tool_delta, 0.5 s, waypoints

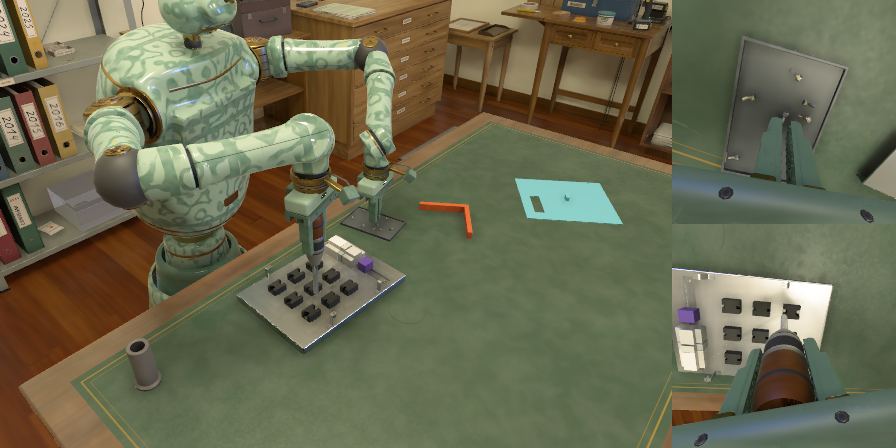R -45 573 777, 1 100 0, -45 0 -89, 38. L 95 743 1117, 0 100 -1, -50 -1 -86, 6. Base. Camera 775, 0 57 82, 100 1 0

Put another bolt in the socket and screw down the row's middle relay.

R500500499500500500490 L496499510500500500502
